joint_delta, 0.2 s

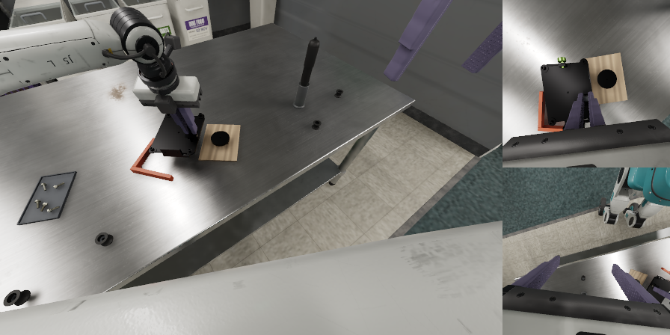R joints -12 131 32 101 -48 96 -151, 378 -340 334, 0 0 -100, 0 100 0, 128. L joints 96 26 -98 86 -93 77 48, 560 97 99, 21 -5 -98, -22 -98 0, 11. Torso joints 285. Camera 141 -12 482, 55 -9 -83, -17 -99 0

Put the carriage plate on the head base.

R501500500500500500500500 L500479501490496500521489
